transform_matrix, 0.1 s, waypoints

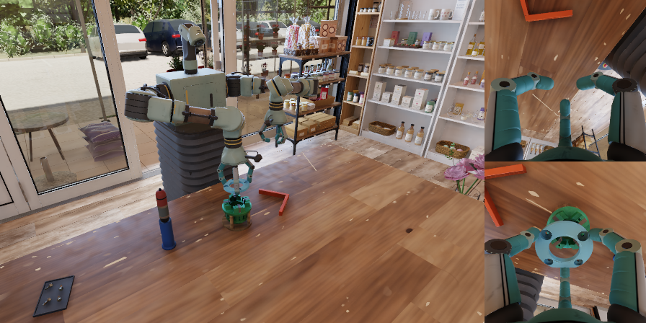R 532 -108 919, 7 2 -100, -6 -100 -2, 83, tips 0 -52 146, 42 24 146, -43 24 146. L 398 189 960, 0 0 -100, -53 -85 0, 39, tips 0 27 132, 24 -14 133, -24 -14 133. Base. Camera 1253 -606 1460, -72 52 -46, 59 81 -1
right matrix: 0.996 -0.062 0.068 0.532 -0.063 -0.998 0.017 -0.108 0.066 -0.021 -0.998 0.919; gripper: 0.083; thumb: 0.000 -0.052 0.146; index: 0.042 0.024 0.146; middle: -0.043 0.024 0.146
left matrix: 0.847 -0.531 0.003 0.398 -0.531 -0.847 0.002 0.189 0.001 -0.003 -1.000 0.960; gripper: 0.039; thumb: 0.000 0.027 0.132; index: 0.024 -0.014 0.133; middle: -0.024 -0.014 0.133
base: 0.000 0.000 0.000

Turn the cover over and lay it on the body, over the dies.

right matrix: 0.993 0.095 0.076 0.541 0.100 -0.993 -0.068 -0.110 0.069 0.075 -0.995 0.901; gripper: 0.068; thumb: 0.000 -0.035 0.144; index: 0.015 0.012 0.139; middle: -0.016 0.011 0.139
left matrix: 0.845 -0.535 -0.002 0.398 -0.535 -0.845 -0.008 0.190 0.002 0.007 -1.000 0.960; thumb: 0.000 0.026 0.132; index: 0.023 -0.013 0.133
base: 0.000 0.001 0.000
